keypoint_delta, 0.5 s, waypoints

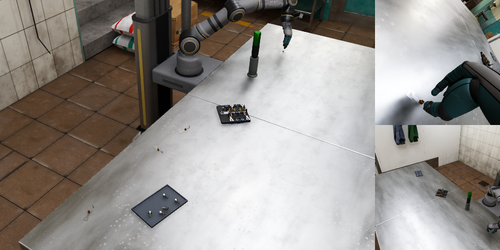R 505 911 1853, -10 99 2, -6 1 -100, 6, tips 13 26 104, 13 52 105, 5 37 62. Base. Camera 949, 1 61 79, 100 -1 0

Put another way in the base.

R500528498499499497500499506t500500500i500500500m500500500 B500500500
